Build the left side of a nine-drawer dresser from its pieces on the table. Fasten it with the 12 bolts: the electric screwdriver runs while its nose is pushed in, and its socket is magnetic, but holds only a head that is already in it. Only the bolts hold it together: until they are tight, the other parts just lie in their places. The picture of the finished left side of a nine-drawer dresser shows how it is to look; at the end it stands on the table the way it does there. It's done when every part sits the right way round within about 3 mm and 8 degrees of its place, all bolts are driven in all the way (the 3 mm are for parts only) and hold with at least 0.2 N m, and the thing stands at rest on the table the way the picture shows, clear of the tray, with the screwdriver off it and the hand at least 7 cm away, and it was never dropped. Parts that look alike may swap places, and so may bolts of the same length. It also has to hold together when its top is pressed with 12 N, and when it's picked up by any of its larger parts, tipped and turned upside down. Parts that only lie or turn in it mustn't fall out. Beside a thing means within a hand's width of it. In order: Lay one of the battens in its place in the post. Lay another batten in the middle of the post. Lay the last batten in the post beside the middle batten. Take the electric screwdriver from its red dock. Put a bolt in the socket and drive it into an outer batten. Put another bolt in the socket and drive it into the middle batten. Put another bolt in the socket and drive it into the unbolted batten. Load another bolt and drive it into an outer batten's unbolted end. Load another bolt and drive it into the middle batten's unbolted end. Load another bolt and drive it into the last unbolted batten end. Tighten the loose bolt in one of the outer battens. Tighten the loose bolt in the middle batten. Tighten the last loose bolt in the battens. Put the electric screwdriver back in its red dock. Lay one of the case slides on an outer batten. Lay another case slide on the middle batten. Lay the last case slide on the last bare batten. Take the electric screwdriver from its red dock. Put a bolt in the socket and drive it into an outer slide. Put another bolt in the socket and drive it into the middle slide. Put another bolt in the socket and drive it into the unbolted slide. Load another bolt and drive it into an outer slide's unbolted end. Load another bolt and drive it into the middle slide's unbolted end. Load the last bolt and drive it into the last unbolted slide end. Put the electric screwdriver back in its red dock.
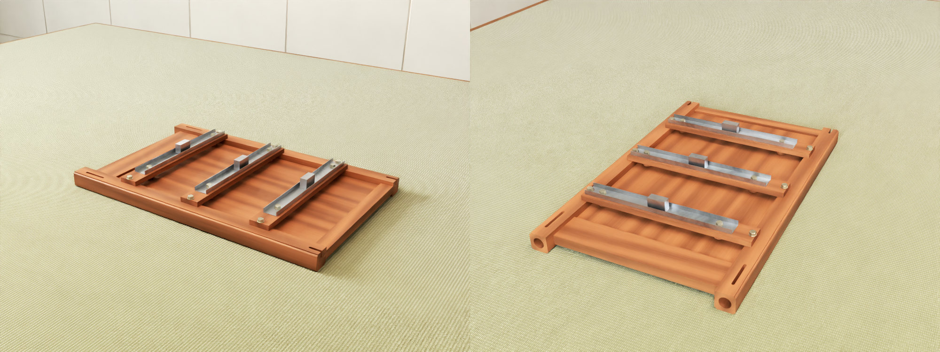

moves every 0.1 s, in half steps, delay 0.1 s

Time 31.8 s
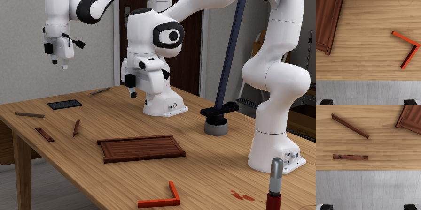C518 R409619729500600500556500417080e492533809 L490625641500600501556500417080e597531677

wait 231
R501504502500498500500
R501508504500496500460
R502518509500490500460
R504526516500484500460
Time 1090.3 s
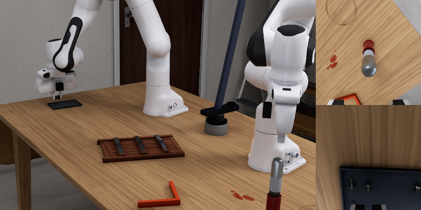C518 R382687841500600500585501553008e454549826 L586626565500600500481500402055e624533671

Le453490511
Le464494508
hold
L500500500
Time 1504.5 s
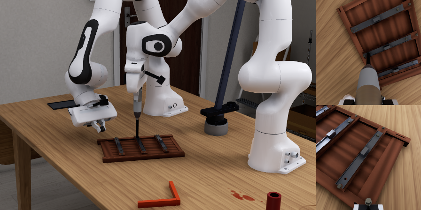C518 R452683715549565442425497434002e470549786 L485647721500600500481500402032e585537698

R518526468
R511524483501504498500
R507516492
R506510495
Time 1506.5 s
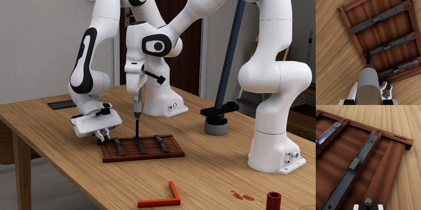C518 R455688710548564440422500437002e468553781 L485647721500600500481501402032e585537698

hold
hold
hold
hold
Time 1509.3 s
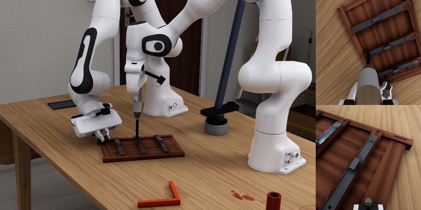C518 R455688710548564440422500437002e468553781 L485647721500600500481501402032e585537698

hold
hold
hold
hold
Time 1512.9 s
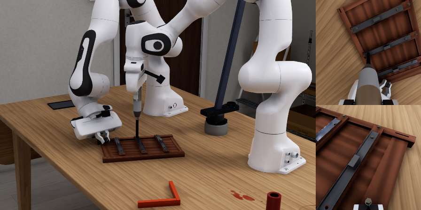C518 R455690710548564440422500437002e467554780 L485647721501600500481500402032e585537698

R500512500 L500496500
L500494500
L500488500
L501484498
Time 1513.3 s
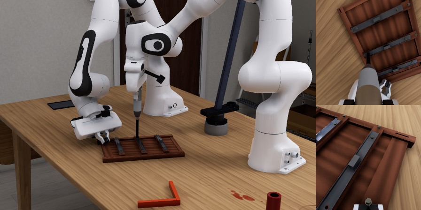C518 R455690710549564440422500437002e467555780 L485646721501600500481500402032e586537697

L499478498
L500474500
R500510500 L499476502
R500506500 L498480499
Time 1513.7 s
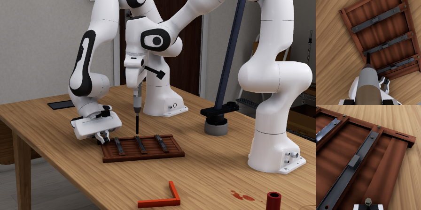C518 R455690710549564440422500437002e467555780 L485641721501600500481500402032e587535693

R497498497498500499500 L495482496500498500500
R496486493497502497500 L488482490500494500500
R489472486493502494500 L478478483500488500500
R485462479488502492500 L466472473500482500500
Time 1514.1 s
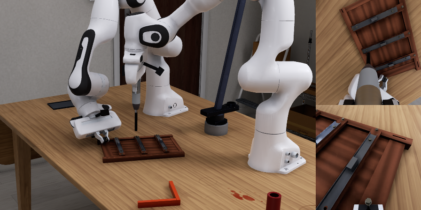C518 R454687708549561438422500438002e467554781 L483637719501600500485500401032e586535692

R479460473483504489500 L453468461500474500500e486508519
R475460465480504484500 L443466452500470500500
R470464460476504482500 L436466448500468500500
R466466459472506481500 L436468448500468500500
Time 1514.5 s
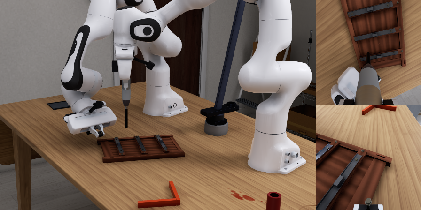C518 R449679701553547429420499440002e464555783 L471630709502600501506501400032e582538698

R466466459473506479500 L437468446500466500500e462524528
R468464459475506480500 L436466443499466502500
R477468458478504483500 L434464443499466502500
R485474458481504488500 L435462445500466500500
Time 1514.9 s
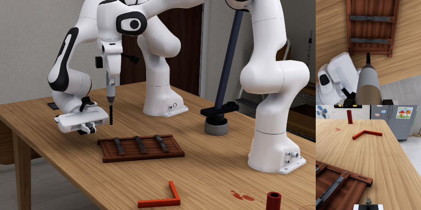C518 R443672692555526421418500443002e457560784 L457623698501600501532501405032e573544704

R494482463486504492500e491518487 L437466446500468500500
R498490472492502493500 L442472449499472502500
R504496480 L454482459499476502500
R504500487 L467488471500482500500
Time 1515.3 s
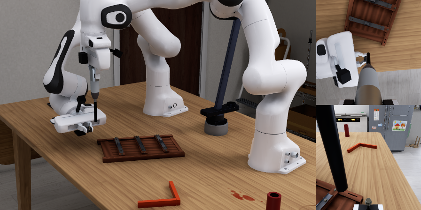C518 R442669685556517419417500444002e456563782 L445617687501600501551500414032e563551705

L480496484500490500500
L490500491
hold
R500500500 L499498498
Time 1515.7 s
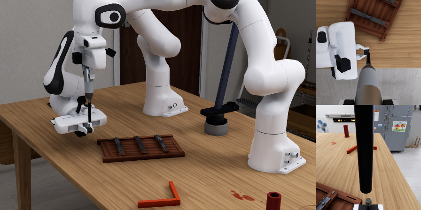C518 R442669685555517419417500444002e456563781 L443617685501600501555500417032e560553705

hold
L500498500500498500500
hold
hold
hold
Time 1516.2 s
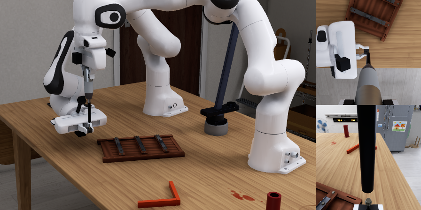C518 R442669684555517419417500444002e456563781 L443617685501600501556500417032e560553705

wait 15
L500502500e500496494
L500506500
L500512500
L500516500
L500514500
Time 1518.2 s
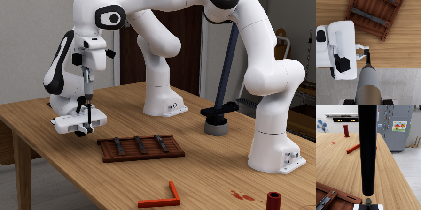C518 R442669684555517419417500444002e456563781 L442620685501600501556501417032e559553705

R500498500 L501510498
L500506500
L500504500
hold
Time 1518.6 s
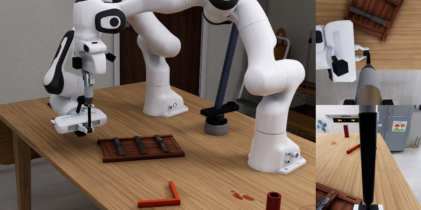C518 R442669684555517419417500444002e456563781 L442622685501600501556500417032e559553705

L500500500500504500500
L500500500500518500500
L500500500500536500500
L500500500500562500500
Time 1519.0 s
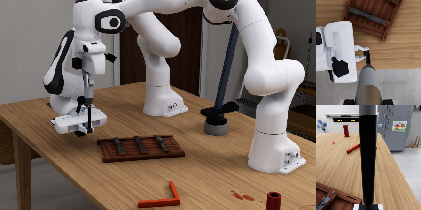C518 R442669685555517419417500444002e456563781 L442622685501600501548500412032e559553704

L500500500500586500500
R500500500498500499500 L500500500500598500500e503486476
L500498500502602501500
L499496498502604501500
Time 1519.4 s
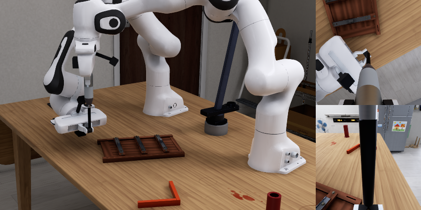C518 R442669684555517418417500444001e456563781 L442623685501600500484500401032e559551700

L499496498502602501500
L498496499500588500500e502490480
L500496500499566502500
L500496500501536502500
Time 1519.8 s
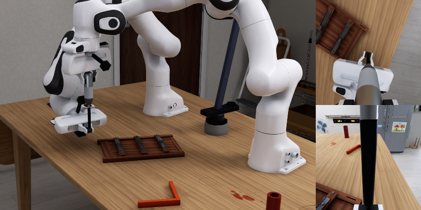C518 R442669684555516418417500444001e456563781 L442622684501600499424500436032e560549696

L500496500502512501500
hold
hold
hold
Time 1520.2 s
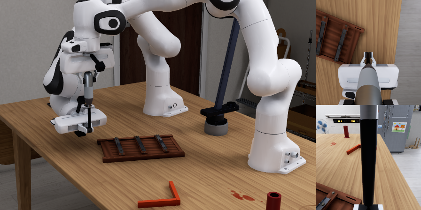C518 R442669685555516418417500444002e456563781 L442622684501600499417500444032e560549696

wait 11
R500502500502500501515
R500502500502500501513
R502502501500500500500
R500500500
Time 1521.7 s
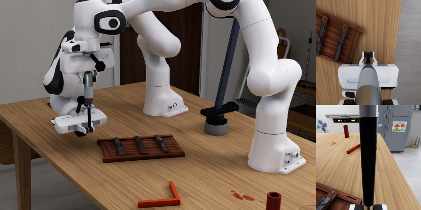C518 R443669685555517419417500444015e456563781 L442622685500600500417500444032e560549696

L500498500
L500494500
L500488500
L501478498500502500500
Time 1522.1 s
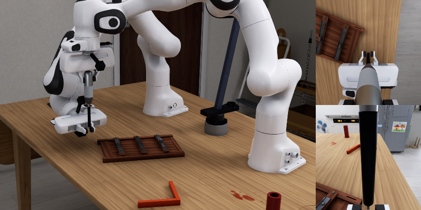C518 R442669685555517418417500444015e456563781 L442621684500600500417500444032e560549696

L501474498
L498480499
L499490502
L500496500
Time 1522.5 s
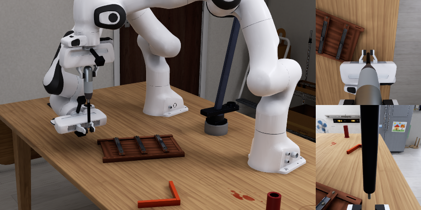C518 R442669685555517418417500444015e456563781 L442617684500600500417500444032e561548695

hold
L500498500
hold
hold
hold
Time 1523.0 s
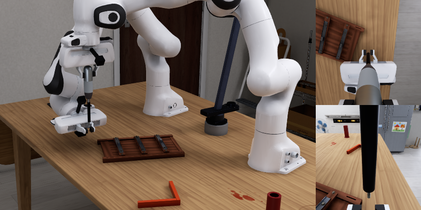C518 R442669685555517418417500444015e456563781 L442617684500600500417500444032e561548695

hold
hold
hold
hold
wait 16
